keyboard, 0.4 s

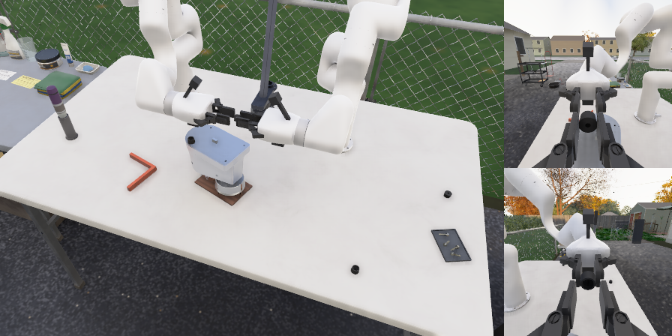R -81 680 896, 94 0 -34, -34 0 -94, 30. L -16 679 873, -94 0 34, 34 0 94, 22. Camera 1010, 0 71 71, 100 0 0

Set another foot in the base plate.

R> d9 s3 L> x22
